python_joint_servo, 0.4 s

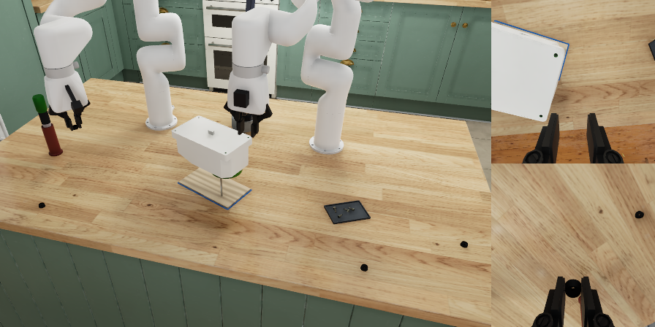R joints 24 -15 -34 132 -9 60 -56, 456 -411 214, 1 0 -100, 79 -61 1, 17. L joints 22 -7 4 117 1 70 -160, 456 133 276, 0 0 -100, 11 99 0, 30. Camera 1362 370 815, -79 -21 -58, -26 97 0
right.servo_j([0.424, -0.255, -0.589, 2.306, -0.163, 1.044, -0.981])
right.gripper.move(0.017)
left.servo_j([0.386, -0.119, 0.070, 2.035, 0.013, 1.222, -2.796])
left.gripper.move(0.030)

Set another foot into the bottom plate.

right.servo_j([0.447, -0.345, -0.435, 2.176, -0.153, 1.282, -0.717])
right.gripper.move(0.014)
left.servo_j([0.283, -0.088, -0.034, 2.027, -0.004, 1.203, -2.797])
left.gripper.move(0.029)
